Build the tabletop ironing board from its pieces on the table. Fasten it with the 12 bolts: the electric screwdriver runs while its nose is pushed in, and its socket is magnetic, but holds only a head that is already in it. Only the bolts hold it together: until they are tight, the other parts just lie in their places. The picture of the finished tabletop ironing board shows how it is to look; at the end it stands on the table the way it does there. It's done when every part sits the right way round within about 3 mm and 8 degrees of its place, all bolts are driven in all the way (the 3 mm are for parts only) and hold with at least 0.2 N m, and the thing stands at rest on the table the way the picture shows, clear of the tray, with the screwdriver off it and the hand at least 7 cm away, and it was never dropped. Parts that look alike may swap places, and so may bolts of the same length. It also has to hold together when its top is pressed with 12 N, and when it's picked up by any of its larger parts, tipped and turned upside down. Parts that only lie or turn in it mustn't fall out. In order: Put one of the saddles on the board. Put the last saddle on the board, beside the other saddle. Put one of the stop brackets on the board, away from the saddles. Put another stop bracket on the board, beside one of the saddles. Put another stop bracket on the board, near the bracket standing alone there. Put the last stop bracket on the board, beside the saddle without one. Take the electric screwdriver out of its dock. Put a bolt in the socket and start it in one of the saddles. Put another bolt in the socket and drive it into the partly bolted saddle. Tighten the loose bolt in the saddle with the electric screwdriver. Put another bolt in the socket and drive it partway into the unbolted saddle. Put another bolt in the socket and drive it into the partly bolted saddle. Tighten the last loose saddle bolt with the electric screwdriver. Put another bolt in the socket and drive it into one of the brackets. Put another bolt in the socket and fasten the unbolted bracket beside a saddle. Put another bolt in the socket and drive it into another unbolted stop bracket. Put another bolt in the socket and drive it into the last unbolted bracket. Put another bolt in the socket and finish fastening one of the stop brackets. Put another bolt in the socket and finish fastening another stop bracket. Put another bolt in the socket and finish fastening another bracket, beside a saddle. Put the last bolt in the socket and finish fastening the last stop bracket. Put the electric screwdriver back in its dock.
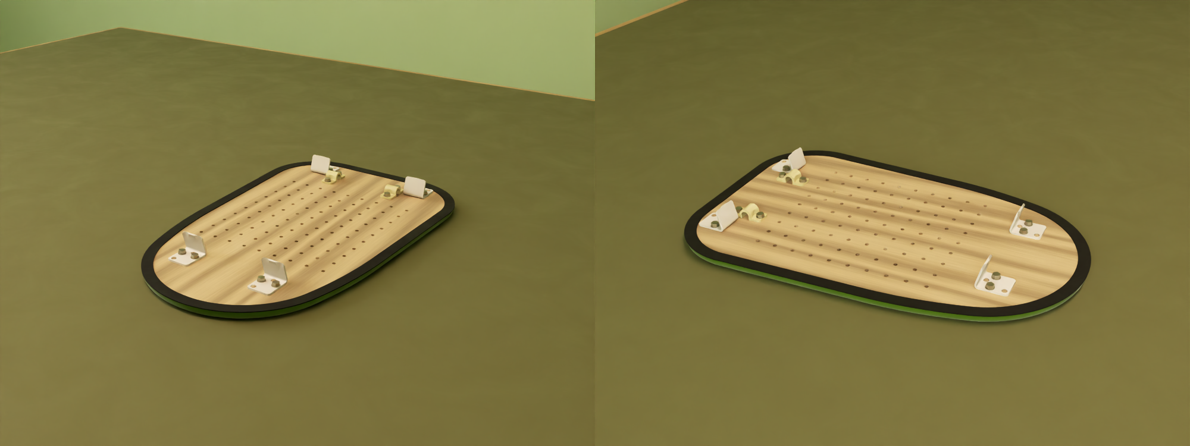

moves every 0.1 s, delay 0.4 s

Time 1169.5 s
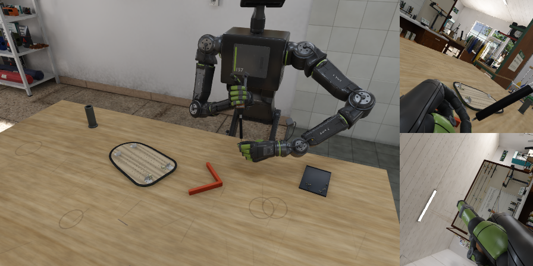C532 R544601479534452419406479473000t566595580i521533568m505529560r489527560l471544574e502667567 L539657472428527564569519570000t518458606i519448607m507456567r490459559l478459554e653620483

R486487502503500501500 L517501489486507501500t500507501i499493501m500500505r500502504l500500503
R470499491506500502500 L527495486478511502500t500508501i499492501r500502504l500501505
R458509482508500502500 L529492485477512502500i499495501m499499503l501502503
R456512478509499502500 L522493489481510501500t500502500m499500502r500500502l500501503
R457512478509499503500e464489502 L513496494488507501500m500500502
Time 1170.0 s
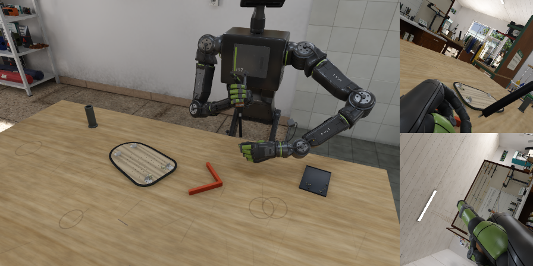C532 R543598480534453418406479473000t566595580i521533568m506529560r489527560l471544574e501666567 L541658470430531565572524565000t518460606i519446607m507457569r490459561l479459555e653618483

R456511479509500503500 Lr500499501
R456511480509501503500 L501498501m500500501r500499501
R457511480510500503500
R458512479510500503500
